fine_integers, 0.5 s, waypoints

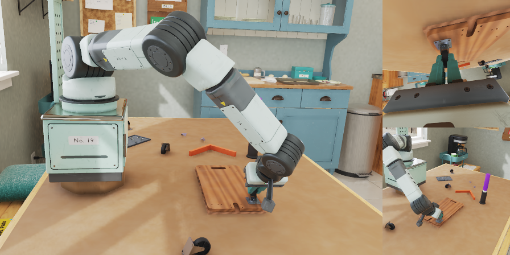R 450 -196 58, 1 73 -69, -100 3 2, 11. Camera 144 -1026 453, 14 95 -26, 99 -14 4
44995,-19602,5840,-17102,17740,7519,1134

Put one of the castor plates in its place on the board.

44978,-19587,5416,-17102,17739,7515,2734
